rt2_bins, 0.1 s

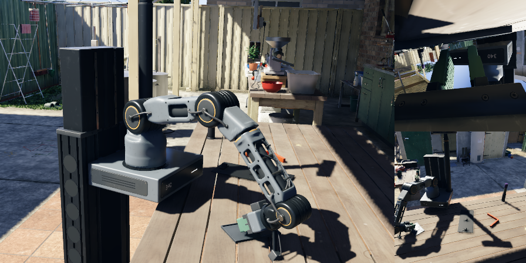R 460 -76 36, -76 37 -54, -44 -90 0, 24. Base. Camera 817 -1078 571, -45 86 -25, 88 47 3

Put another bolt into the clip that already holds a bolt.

0 128 129 126 128 128 128 214 128 128 128
